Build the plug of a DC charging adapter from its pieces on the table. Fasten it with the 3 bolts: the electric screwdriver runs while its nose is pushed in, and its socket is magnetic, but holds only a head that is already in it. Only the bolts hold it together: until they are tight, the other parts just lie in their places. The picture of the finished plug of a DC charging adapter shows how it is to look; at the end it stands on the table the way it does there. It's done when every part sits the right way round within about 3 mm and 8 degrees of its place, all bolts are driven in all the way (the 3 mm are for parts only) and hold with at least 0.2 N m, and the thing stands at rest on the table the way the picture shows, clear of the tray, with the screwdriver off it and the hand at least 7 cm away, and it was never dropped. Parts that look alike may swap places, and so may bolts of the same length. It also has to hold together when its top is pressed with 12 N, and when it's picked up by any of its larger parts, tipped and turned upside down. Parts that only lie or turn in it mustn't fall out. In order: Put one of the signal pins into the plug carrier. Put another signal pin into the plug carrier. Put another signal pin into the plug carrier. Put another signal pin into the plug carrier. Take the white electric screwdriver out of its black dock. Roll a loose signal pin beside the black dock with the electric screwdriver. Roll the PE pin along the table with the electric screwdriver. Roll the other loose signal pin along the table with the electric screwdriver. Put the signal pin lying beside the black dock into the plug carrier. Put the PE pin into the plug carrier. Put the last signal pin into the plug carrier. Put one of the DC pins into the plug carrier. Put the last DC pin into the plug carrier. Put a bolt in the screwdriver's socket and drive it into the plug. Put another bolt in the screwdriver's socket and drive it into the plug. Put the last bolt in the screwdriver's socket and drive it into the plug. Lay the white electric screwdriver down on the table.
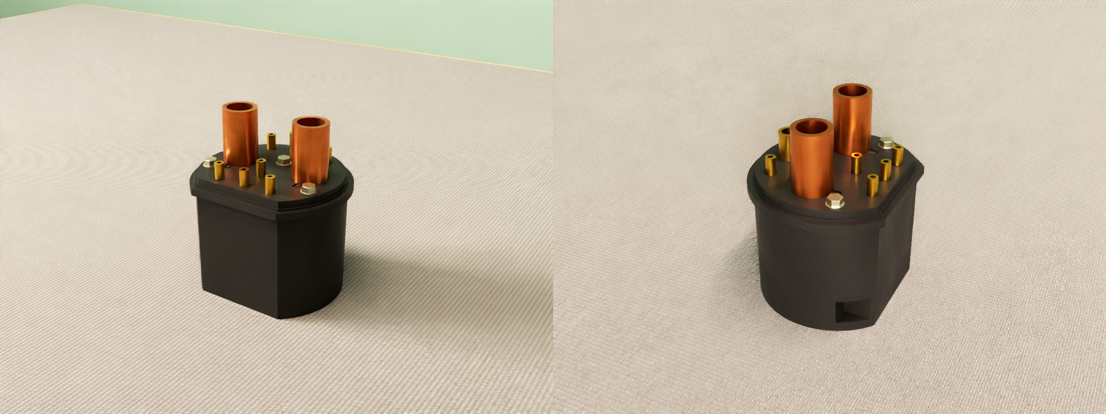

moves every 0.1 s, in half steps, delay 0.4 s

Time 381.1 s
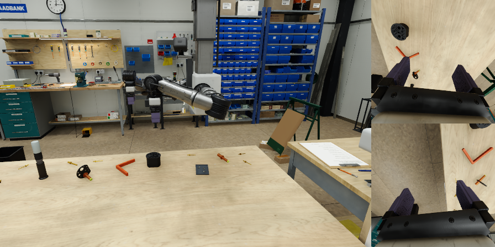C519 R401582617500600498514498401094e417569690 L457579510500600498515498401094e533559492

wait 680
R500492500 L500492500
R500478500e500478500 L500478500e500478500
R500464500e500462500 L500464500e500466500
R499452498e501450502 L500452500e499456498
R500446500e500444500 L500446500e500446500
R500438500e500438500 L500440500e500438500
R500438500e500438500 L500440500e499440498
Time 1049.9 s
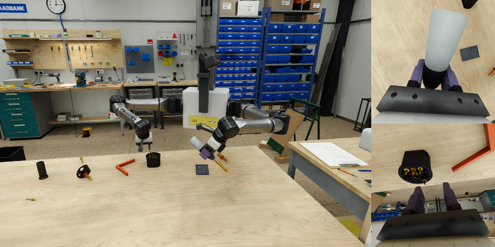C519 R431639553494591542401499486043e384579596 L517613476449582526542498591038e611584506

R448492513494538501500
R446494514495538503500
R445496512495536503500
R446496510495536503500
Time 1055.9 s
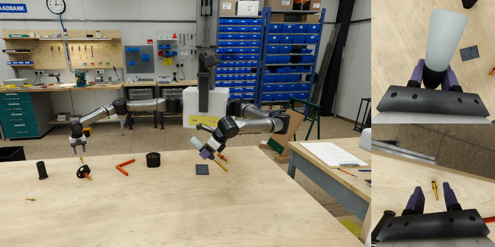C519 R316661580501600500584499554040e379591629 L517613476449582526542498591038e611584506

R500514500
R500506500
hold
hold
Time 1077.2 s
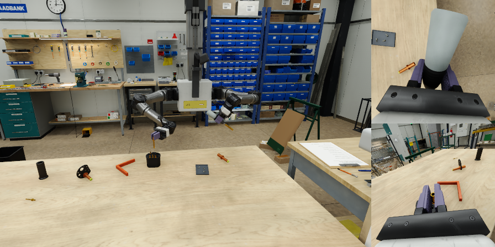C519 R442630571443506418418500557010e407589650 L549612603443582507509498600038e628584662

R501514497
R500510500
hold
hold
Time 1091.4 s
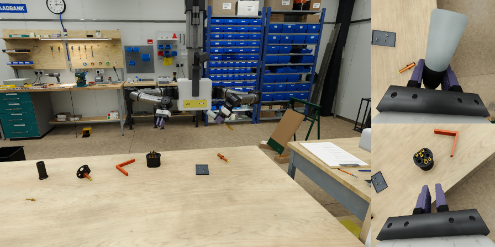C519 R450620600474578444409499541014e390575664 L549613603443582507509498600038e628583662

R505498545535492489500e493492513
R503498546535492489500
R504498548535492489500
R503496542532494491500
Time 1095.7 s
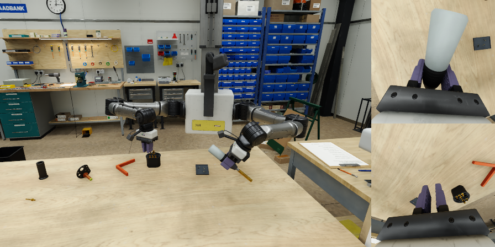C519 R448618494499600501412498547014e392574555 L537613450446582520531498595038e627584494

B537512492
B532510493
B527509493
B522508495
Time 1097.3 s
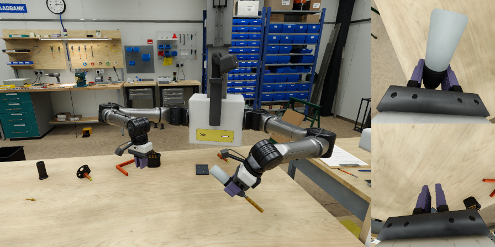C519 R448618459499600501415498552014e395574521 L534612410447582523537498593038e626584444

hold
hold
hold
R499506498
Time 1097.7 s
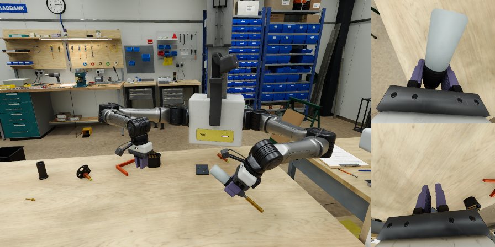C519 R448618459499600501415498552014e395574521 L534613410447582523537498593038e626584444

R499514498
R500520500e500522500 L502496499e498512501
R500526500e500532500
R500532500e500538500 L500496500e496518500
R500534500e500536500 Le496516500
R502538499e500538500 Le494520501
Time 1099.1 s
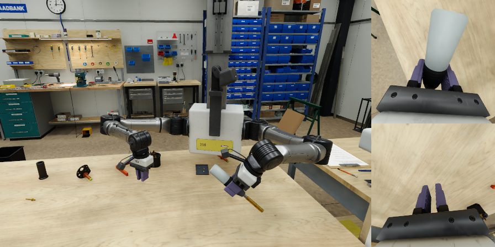C519 R448634459499600501415498552014e395591521 L534612410447582523537498593038e624593444

hold
hold
hold
hold
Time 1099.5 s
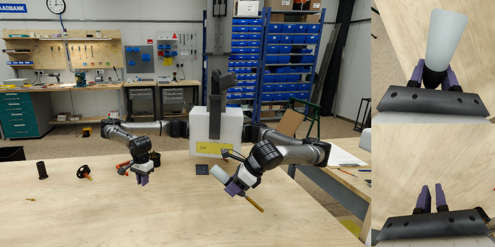C519 R448639459499600501415498552014e395595521 L534612410447582523537498593038e624595444

hold
hold
hold
hold
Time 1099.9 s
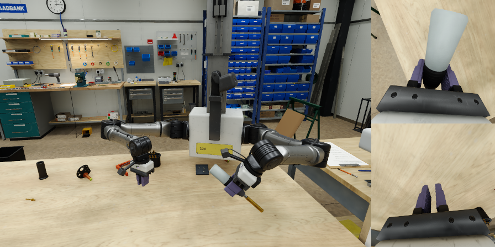C519 R448640459499600501415498552014e395596521 L534612410447582523537498593038e624596444

hold
R497500499500500500525
R487498501498504501500
R470496500495508503500
R445492501490516506500
R421490503487522510500
R406488504486526512500
R400486505484528513500
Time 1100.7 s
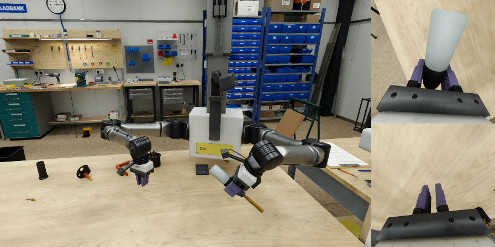C519 R447640459498600501415498553014e395597522 L534613410447582523537498593038e624596444

R397486505484528516500
R397486505485528518500
R397490505486528517500
R393492505486530517500
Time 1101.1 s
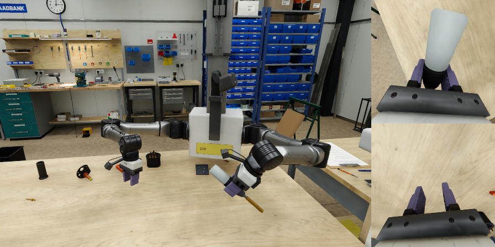C519 R431638459491599493424498565039e391599532 L534613410447582523537498593038e624596444

R393496505487530518500e495506537
R395498504488528520500
R396502506488528520500
R398508506491528521500
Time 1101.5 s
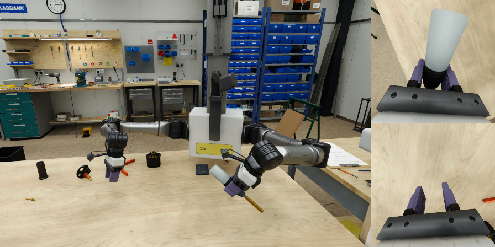C519 R409635461478596485440498580039e388601543 L534613410447582523537498593038e624596444

R396514507493528520500
R396520507494528522500
R399524508494528522500
R402528509494528522500
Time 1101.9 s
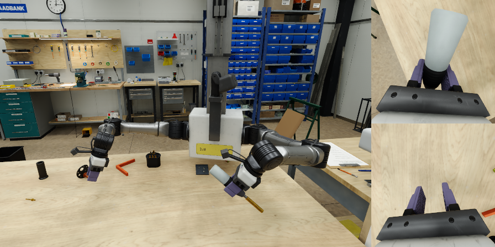C519 R386635462461591484459499591039e388603550 L534613410447582523537498593038e623596445

R403530506497528523500e501500486
R404534505498526522500
R404536505498526522500
R404538505498526522500 L501498497
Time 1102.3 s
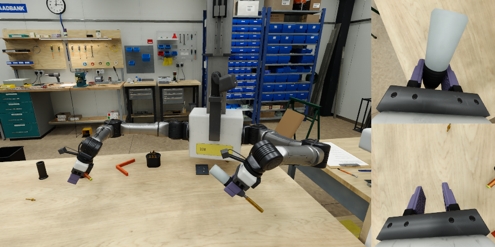C519 R363639464445583490479499598039e387606551 L534613410447582523537498593038e623596445

R407538506500526521500
R410540507503526521500
R416538506503524521500e513510438
R427532504503520517500
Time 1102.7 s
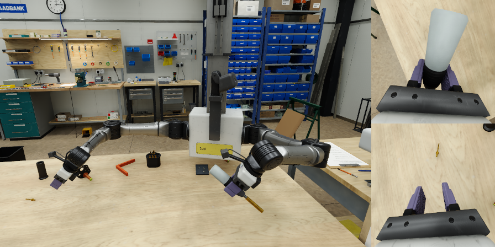C519 R342646466432573501500499600039e388607547 L534613410447582523537498593038e624596444

R445522503502516512500
R464514502500510509500
R483506498500504504500
hold
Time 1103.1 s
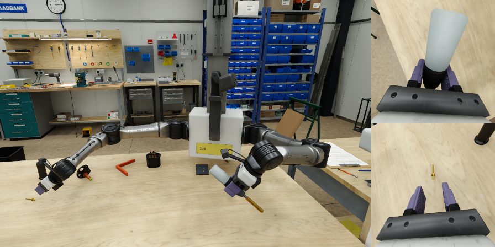C519 R322654469423562516520499598039e389609536 L534612410447582523537498593038e623596444

R501502497
hold
hold
hold
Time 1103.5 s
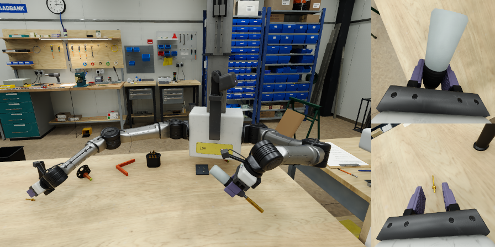C519 R313657470421557524528499596039e392612527 L534613410447582523537498593038e624595444

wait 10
R500500500500500500484
R496504500
R487514501
R477526504
R471536505
R476536506
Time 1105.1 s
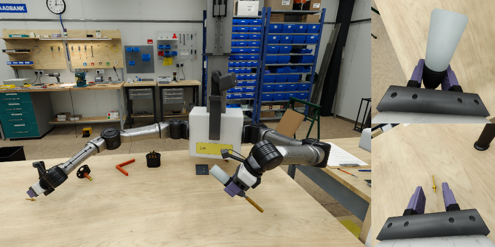C519 R313658470421557524528499596039e392612527 L534613410447582523537498593038e624595444

R489528501
R497518499
hold
hold
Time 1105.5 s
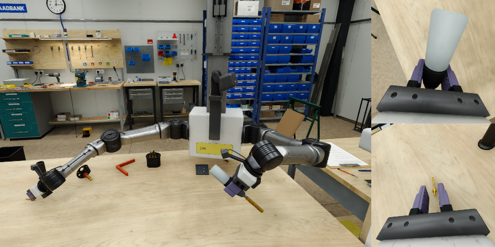C519 R308663471421557524528499596023e393615523 L534613410447582523537498593038e624595444

hold
hold
hold
hold
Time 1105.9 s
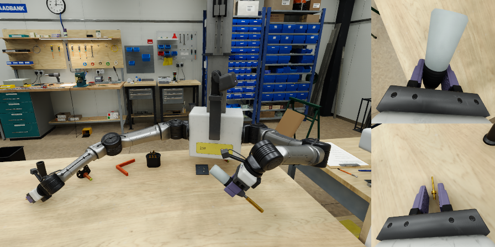C519 R307667471421557524528499596023e394618521 L534613410447582523537498593038e624595444

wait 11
R498502501
hold
R497504499
R499504498500498500477
hold
hold
hold
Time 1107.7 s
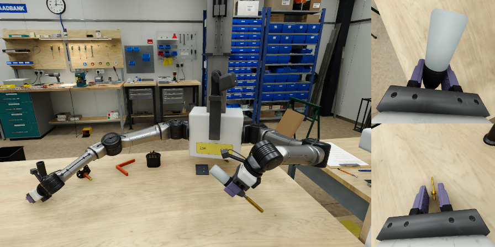C519 R307667471421557524528499596023e394618521 L534613410447582523537498593038e624595444

hold
hold
R500502500
hold
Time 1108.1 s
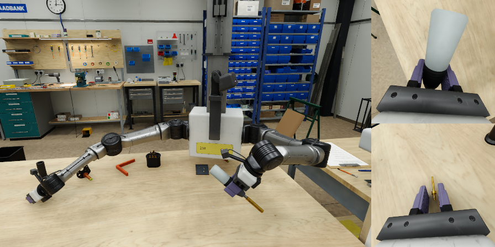C519 R306668471421557523527499596022e394618521 L534613410447582523537498593038e624595444

hold
hold
hold
hold
hold
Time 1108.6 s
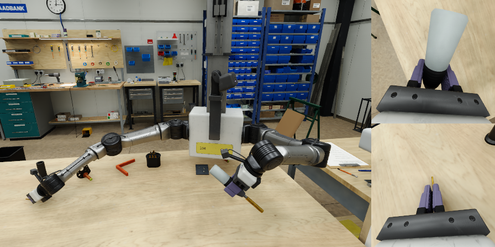C519 R306668471421556523527499596004e394618521 L534613410447582523537498593038e624595444

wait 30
R500496500
R500488500
R500470500
R500450500
R500430500
R498418501
R498414501
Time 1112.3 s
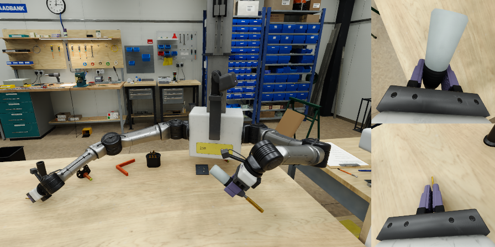C519 R307666471421557523527499596004e394618522 L534613410447582523537498593038e624595444

R498412501
R500418500e499464507
R498428501
R500442500
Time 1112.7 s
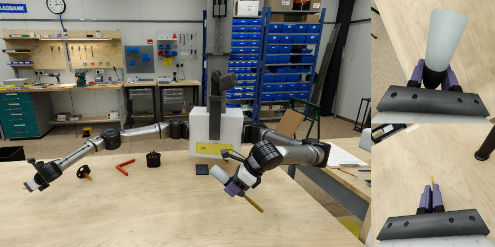C519 R306651472421557523527499596004e392611526 L534613410447582523537498593038e624595444

R501462497
R501482497
hold
R500498500
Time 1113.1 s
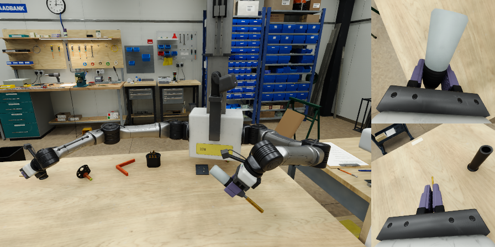C519 R306634472421557523527499596004e392604528 L534613410447582523537498593038e623596444

hold
hold
hold
hold
B496499500
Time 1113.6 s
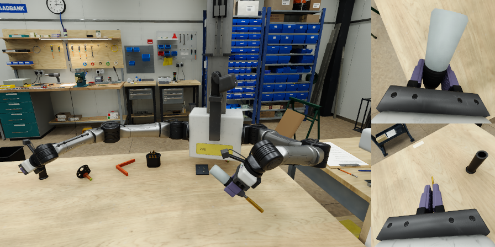C519 R306630472421557523527499596004e392603528 L534613410447582523537498593038e623596444

B489496500
B480493500
B472490500
B464487500
R499500503 B457486500
B450484500
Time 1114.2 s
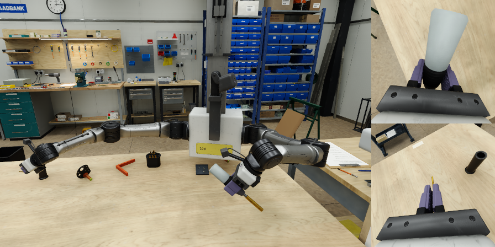C519 R306630474421557523527499596004e392603530 L534612412447582523537498593038e623596446

B445481500
B441479501
B438478501
B435477500
